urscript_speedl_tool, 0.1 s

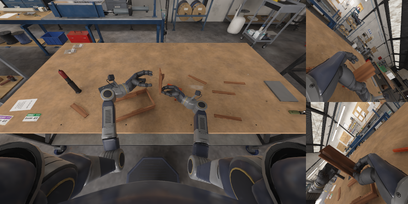R 62 488 424, -100 -1 0, 0 0 100, 1, tips 16 42 122, 23 58 125, 6 58 124, -10 43 56, -22 42 51. L -18 396 434, 100 0 -1, -1 0 -100, 76, tips 15 -2 124, 24 -92 125, 6 -92 125, -10 -40 66, -22 -39 59. Base. Head 0 55. Camera 668, 0 82 57, 100 0 0

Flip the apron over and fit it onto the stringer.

speedl(in_tool([0.000, 0.000, 0.000, 0.00, 0.00, 0.00]), a=5) # right
rq_move(255) # right
set_thumb([0.000, 0.000, 0.000]) # right
set_index([0.000, 0.000, 0.000]) # right
set_middle([0.000, 0.000, 0.000]) # right
set_ring([0.000, 0.000, 0.000]) # right
set_little([0.000, 0.000, 0.000]) # right
speedl(in_tool([0.002, 0.001, 0.043, 0.00, 0.00, 0.00]), a=5) # left
rq_move(53) # left
set_thumb([0.000, 0.000, 0.000]) # left
set_index([0.000, 0.000, 0.000]) # left
set_middle([0.000, 0.000, 0.000]) # left
set_ring([0.000, 0.000, 0.000]) # left
set_little([0.000, 0.000, 0.000]) # left
set_base([0.000, 0.000, 0.00])
set_head([0.00, 0.00])
